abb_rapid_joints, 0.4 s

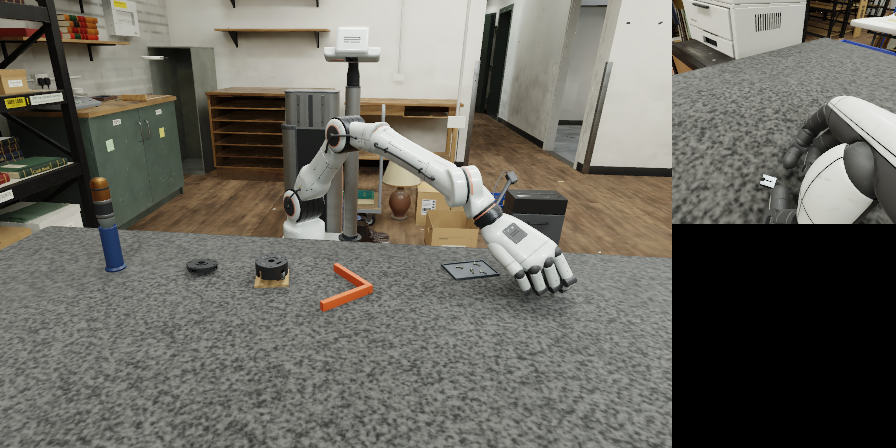R joints -44 34 69 16 36 1, 582 642 15, -20 48 -86, 89 46 5, 12, tips 25 43 155, 25 90 157, 9 62 105, -14 57 93, -30 56 84. Torso joints 180. Base. Camera 1468 259 487, -93 -9 -36, -10 99 1
MoveAbsJ [-43.6,34.2,69.2,15.8,36.2,0.6], vmax, fine, tool0;
g_MoveTo 11.9;
Set_thumb [24.6,43.0,154.6];
Set_index [25.2,90.5,156.6];
Set_middle [9.0,62.1,105.5];
Set_ring [-14.2,56.9,93.4];
Set_little [-29.9,55.6,84.1];
Set_torso [180.1];
Set_base [0.0,0.0,0.0];

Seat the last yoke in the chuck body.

MoveAbsJ [-44.3,34.8,69.2,15.5,35.3,1.7], vmax, fine, tool0;
Set_thumb [24.7,43.4,154.6];
Set_index [25.1,90.0,156.5];
Set_middle [8.9,62.1,105.6];
Set_ring [-14.2,57.1,92.7];
Set_little [-30.0,55.6,83.6];
Set_base [-0.1,0.0,0.0];
